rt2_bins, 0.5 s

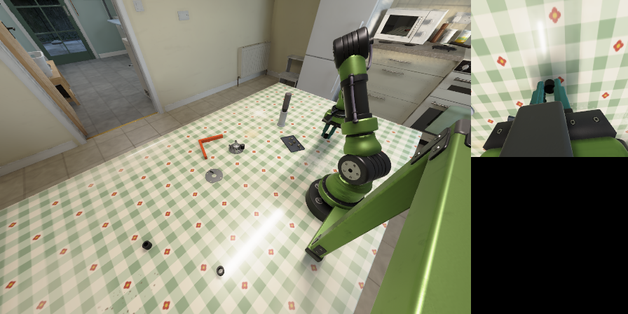R 182 -349 31, 0 0 -100, -100 -6 0, 20. Camera 38 445 547, 50 -47 -73, -69 -73 0

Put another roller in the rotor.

0 157 168 151 122 122 150 255
